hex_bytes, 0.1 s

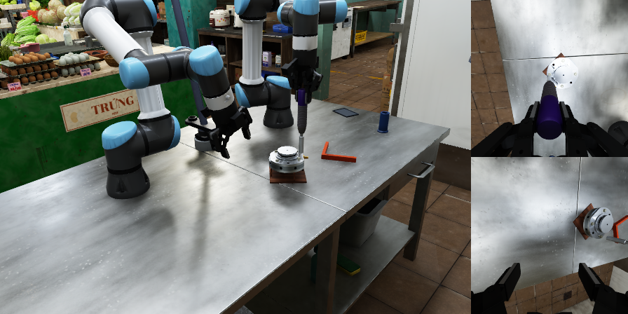R -16 442 1001, 24 94 25, 67 -34 66, 85. L 205 363 1201, 0 100 -1, -67 1 75, 31. Camera 673, -2 43 90, 100 4 0

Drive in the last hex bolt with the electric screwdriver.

8008008008008008000138137FF80D800800800FFF
